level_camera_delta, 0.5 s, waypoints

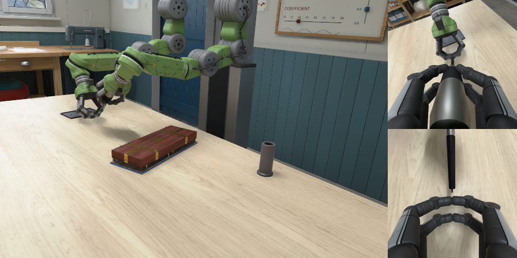R -396 395 1271, 38 81 -45, -76 0 -65, 0, tips 18 -6 130, 18 5 130, -18 6 131, -18 -6 130. L -315 287 1177, -51 63 58, 84 24 48, 12, tips 19 14 145, 18 -15 145, -18 -12 144, -18 12 144. Base. Camera 423, 1 32 95, 100 -5 0

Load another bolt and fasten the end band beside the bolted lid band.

R500500500t500501499i500498499m500497498r500504499 L548418411484498491488t497481490i509527486m509523488r509477487 B500500500
